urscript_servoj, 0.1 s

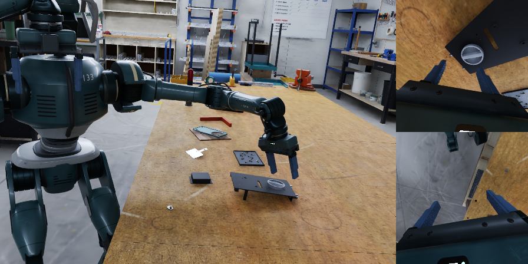R joints 121 25 -79 85 -61 115 -110, 405 -96 352, 0 0 -100, 0 100 0, 110. L joints 76 68 -69 75 -113 89 -77, 509 556 79, 15 26 -95, -98 -11 -18, 73. Torso joints 259. Base. Camera 1234 -227 511, -81 51 -30, 52 85 6
servoj([2.1112, 0.4342, -1.3717, 1.4903, -1.0722, 2.0018, -1.9226]) # right
rq_move(0) # right
servoj([1.3252, 1.1943, -1.2118, 1.3142, -1.9720, 1.5467, -1.3519]) # left
rq_move(87) # left
set_torso([0.259])
set_base([0.000, 0.000, 0.0000])

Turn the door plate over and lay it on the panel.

servoj([1.3231, 1.1463, -1.1673, 1.1836, -1.8758, 1.6179, -1.1211]) # left
set_base([0.000, 0.000, 0.0003])
